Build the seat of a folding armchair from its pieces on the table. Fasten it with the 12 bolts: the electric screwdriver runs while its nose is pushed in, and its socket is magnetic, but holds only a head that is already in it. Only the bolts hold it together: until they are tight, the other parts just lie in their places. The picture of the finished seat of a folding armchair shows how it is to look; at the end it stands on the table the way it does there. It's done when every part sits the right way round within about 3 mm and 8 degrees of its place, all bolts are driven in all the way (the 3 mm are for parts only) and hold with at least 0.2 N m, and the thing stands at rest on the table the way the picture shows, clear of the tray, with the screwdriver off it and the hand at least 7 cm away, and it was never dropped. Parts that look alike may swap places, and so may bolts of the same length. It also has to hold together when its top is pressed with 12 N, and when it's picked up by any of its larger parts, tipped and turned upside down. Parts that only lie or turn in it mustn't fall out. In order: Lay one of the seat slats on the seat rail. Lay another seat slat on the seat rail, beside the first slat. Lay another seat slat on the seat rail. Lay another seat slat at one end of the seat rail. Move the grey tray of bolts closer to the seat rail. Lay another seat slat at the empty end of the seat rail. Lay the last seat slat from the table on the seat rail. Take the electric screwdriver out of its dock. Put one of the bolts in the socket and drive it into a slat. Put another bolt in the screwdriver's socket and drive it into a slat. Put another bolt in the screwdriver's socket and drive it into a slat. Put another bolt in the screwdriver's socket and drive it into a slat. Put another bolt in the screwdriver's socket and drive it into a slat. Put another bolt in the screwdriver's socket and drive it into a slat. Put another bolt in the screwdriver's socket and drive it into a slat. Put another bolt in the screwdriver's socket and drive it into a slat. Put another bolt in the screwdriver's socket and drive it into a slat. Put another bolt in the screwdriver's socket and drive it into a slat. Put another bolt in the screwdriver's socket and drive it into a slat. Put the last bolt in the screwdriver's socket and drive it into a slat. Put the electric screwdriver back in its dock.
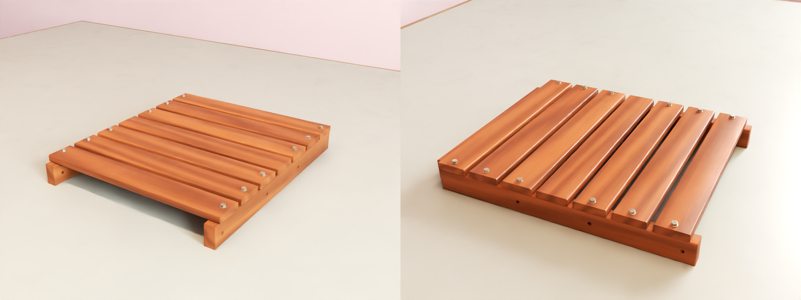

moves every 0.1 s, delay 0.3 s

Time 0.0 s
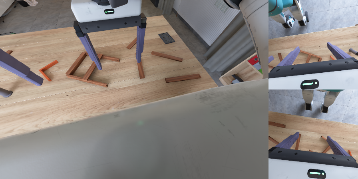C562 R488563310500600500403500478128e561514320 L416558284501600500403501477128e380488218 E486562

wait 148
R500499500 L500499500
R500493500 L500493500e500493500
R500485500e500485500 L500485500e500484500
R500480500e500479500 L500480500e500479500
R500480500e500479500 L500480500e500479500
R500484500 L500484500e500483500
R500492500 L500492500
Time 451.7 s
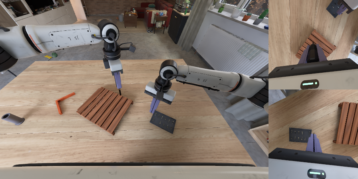C550 R525620311486597482416498554002e604554291 L481596340500600500531500405029e416526302 E500550

R464490512479523529500
R466487522481526529500
R471487533483529528500
R475489542485530526500
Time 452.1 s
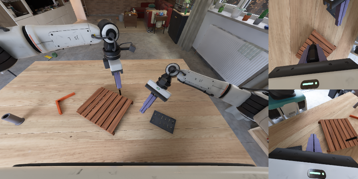C550 R511618310446572457432492573002e603566286 L481596340500600500531500405029e416526302 E500550

R478497546488529522500
R480507544490526518500
R480520534494517511500
R479529522498507504500
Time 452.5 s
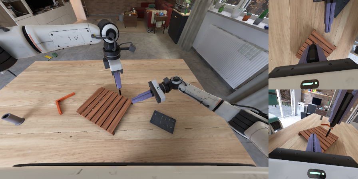C550 R498612327406526479477495597002e602580278 L480596340500600500531500405029e416526302 E500550

R480526512500502500500
R483519506
R486511503
R487506501
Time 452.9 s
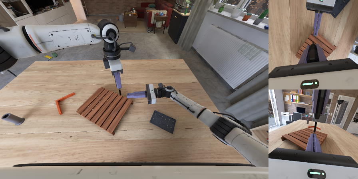C550 R490622340401510498498501600002e590591275 L481596340500600500531500405029e416526302 E500550

R488503500
R489501499
R494501500
hold
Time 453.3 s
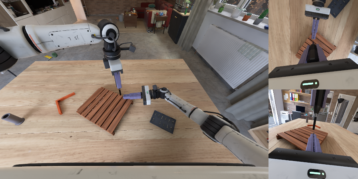C550 R483626342401511498498500600002e582592278 L481596340500600500531500405029e416526302 E500550

hold
hold
hold
hold
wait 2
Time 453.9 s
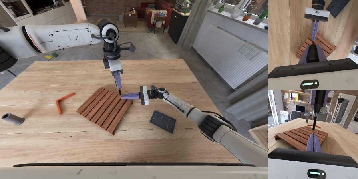C550 R481627342401512498498500600002e580592278 L481596340500600499531500405029e416526302 E500550

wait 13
L502502501
L504505503
L504505502
L501503501
L500502500
R500499500 L500501500
L500501500
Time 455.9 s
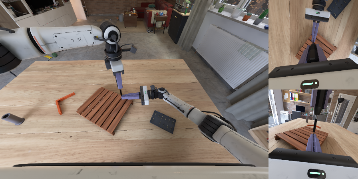C550 R481627342401512498498500600002e580592278 L482598341500600499531499405029e417527302 E500550

L500501500
L500502500
L500502500
L500503500
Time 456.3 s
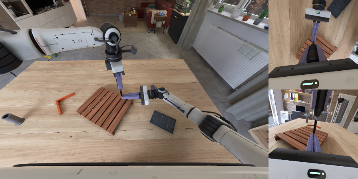C550 R481626342401512498498500600002e580592278 L482599341500600499531500405029e417528302 E500550

L499503500501497501500
L499503501501480501500
L499502501500463500500
L499502500500456500500
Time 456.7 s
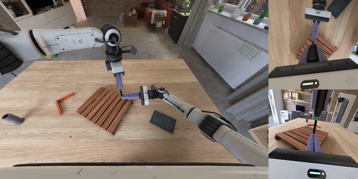C550 R481627342401512498499500600002e580592278 L482600341500600499531499405029e418528302 E500550

L499502500501455501500e500495499
L499503500501454501500
L499503500500454500500
L499502500500454500500
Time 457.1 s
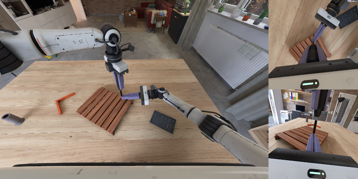C550 R481627342401513498498500600001e580592279 L482600341500600499570499429029e418528302 E500550

L499502500500454501500
L499502499500454501500
L499503499501455500500e500495499
Re501498501 L498503499500456500500
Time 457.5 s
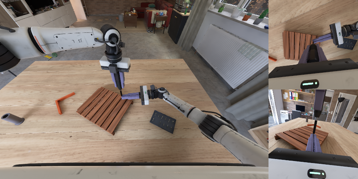C550 R481627342401513498498500600001e580592279 L482600341500600499600500491029e418526302 E500550

L499502499500461500500
L500502499500479501500
L499502499500497501500
L499502500500505500500
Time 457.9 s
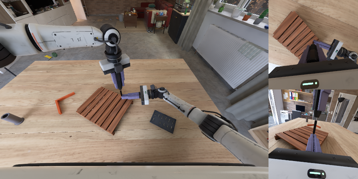C550 R481626342401512498498500600001e580592279 L481600341501600499583500556029e418523302 E500550

L499502500500507500500
L499502500500507501500
L500502500500507501500
L500502500500507500500
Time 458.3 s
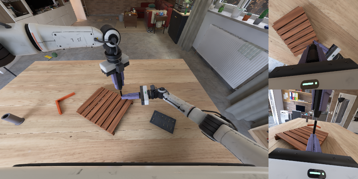C550 R481627342401512498498500600001e580592279 L481600341501600499574500567029e418523302 E500550

L499501500500506500500
L499501499500504500500
hold
hold
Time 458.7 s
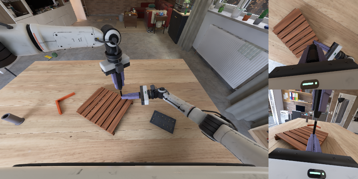C550 R481626342401512498498500600001e580592279 L481600341500600499581501559029e418523302 E500550

hold
hold
hold
hold
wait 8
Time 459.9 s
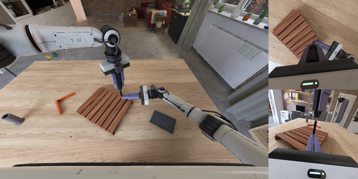C550 R481626342401512498498500600001e580592279 L481600341501600499583500556029e418524302 E500550

R501499500500500501514
R501499500500500501508
hold
R500499499 L500501500
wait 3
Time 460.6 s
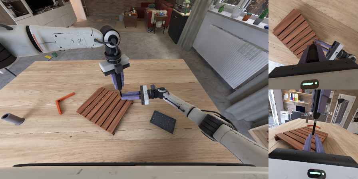C550 R481626342401511498498500600012e580592279 L481601341500600499583501556029e418524302 E500550

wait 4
R505501500
R511500501
R520494500
R526486498
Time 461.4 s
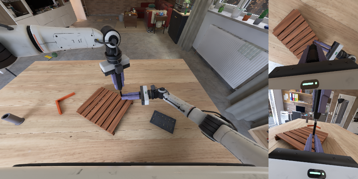C550 R481626342401511498498500600010e580592279 L481601341500600499583501556029e418524302 E500550

R527476492 L507499500
R526467483501498499500 L516501500
R525471471506490494500 L525505500
R523483460512481488500 L532509499
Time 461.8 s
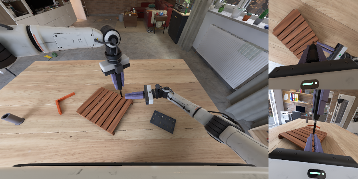C550 R489623341401511499499500600008e587591277 L481601341500600499583501556029e418524302 E500550

R521497456517474482500 L526513499
R522507457519470478500 L512515499
R527513464520470474500 L502511500
R532516473521472471500 L500504500
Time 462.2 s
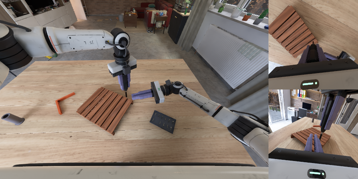C550 R499613332402519490489494599008e603583274 L489603341500600498583501556029e427526304 E500550

R537515483523476469500
R540511491524479468500
R541505500526483467500e501465515
R542500507527486468500
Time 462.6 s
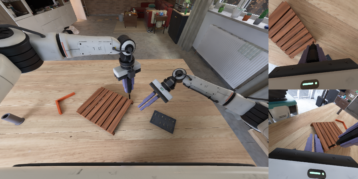C550 R509616314427558464444480581008e608570281 L495608341500600499583501556029e430528305 E500550

R540506506523490474500
R536520500517494482500
R529533493510497490500
R521539489
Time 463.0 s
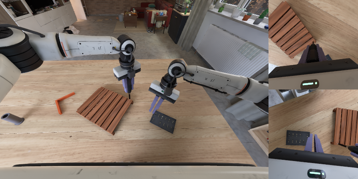C550 R529619311481597483415492551008e609555286 L495608341500600499583501556029e430528305 E500550

R514533490
R509522493
R504511497
R501504499500500499500
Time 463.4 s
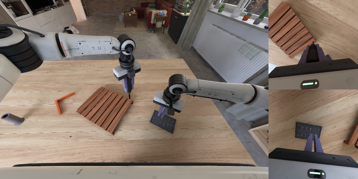C550 R542632309499600500411500546008e613557282 L495608341500600499583501556029e430528305 E500550

hold
hold
L500499500
hold
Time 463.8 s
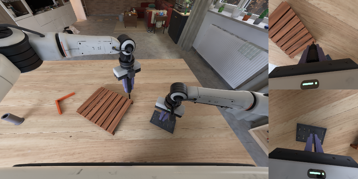C550 R544639307500600499411500546008e614559280 L495608341500600499583501556029e430528305 E500550

hold
hold
hold
hold
hold
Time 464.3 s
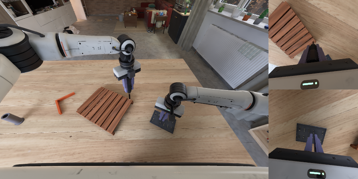C550 R544639307500600499411500546008e614559280 L495608341500600499583501556029e430528305 E500550

hold
hold
hold
hold
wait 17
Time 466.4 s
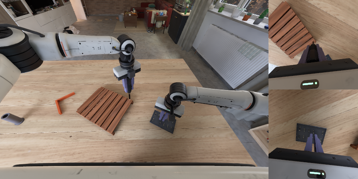C550 R544639307500600499411500546008e614559280 L495608341500600499583501556029e430528305 E500550

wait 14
R500504498500499500500 L500500503
R499507497 L499500505
R498508496500499500500 L499501504
R498508496 L500501501
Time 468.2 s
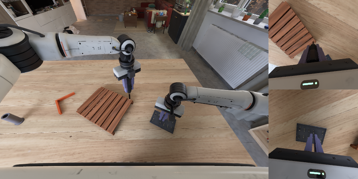C550 R544639307500600499411500546008e614559280 L495608341500600499583501556029e430528305 E500550

R499507497 L500501500
R501506499 L500501500
R501505500
R500504500 L500500500
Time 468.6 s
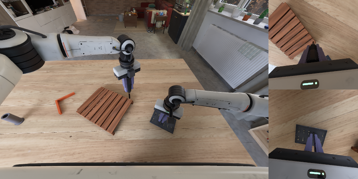C550 R544641306500600499410500545008e614561280 L494609342500600498583501556029e430529305 E500550

R499503500
R499502500 L500500500
R500502500 L500501500
R500502500
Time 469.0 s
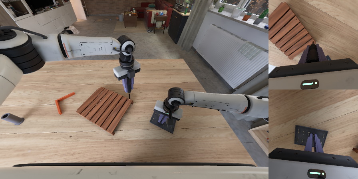C550 R544644305500600499410501545008e614561279 L494609342500600499583501556029e430529305 E500550

L500501499
R499501500 L500501499
R500501500 L500501500
R500501499500499500492 L500501501
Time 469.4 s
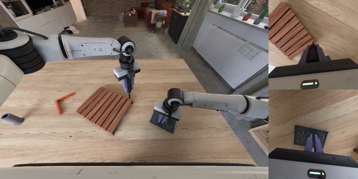C550 R543645305500600499410501545008e613562279 L494610342500600499583501556029e430529305 E500550

L500501500
L500501500
hold
R501501499
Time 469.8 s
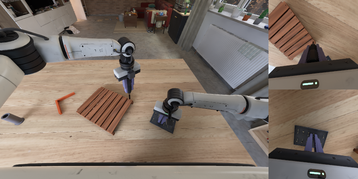C550 R543645305500600499410500544008e613562280 L494611342500600499583501556029e430530306 E500550

hold
hold
hold
hold
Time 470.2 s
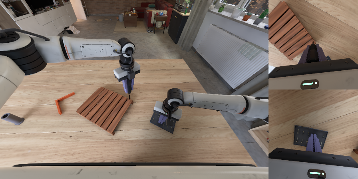C550 R543645305500600500410500544002e613562280 L494611342500600499583501556029e431530306 E500550

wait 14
R500494500 L500500500
R500486501 L500502500
R497476502 L500503500
R493469503 L500503500
R487462505 L500502500
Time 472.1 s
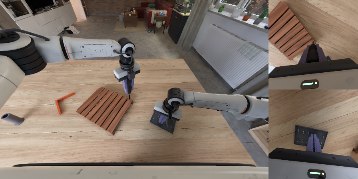C550 R543643305500600499410500544002e613562279 L494612342500600499583501556029e430530305 E500550

R481458507500501501500 L500503501
R471464507497505507500 L500505501
R461474505494510514500e492495507 L500506500
R454488502491517523500
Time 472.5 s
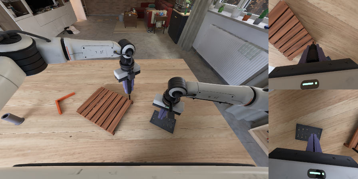C550 R540631307500600500410500544002e612557283 L494613342500600498583501556029e431531306 E500550

R450499500488523530500 L499505500
R452502503486526533500
R455497507485528532500 L500505501
R460493511484529531500
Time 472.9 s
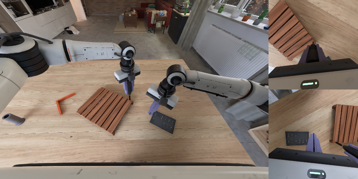C550 R521620309473596492423484562002e609556286 L495614343500600498583501556029e431532306 E500550

R464491515484529530500
R470490519483530529500
R474490522482530528500
R475502524484525524500 L499504500
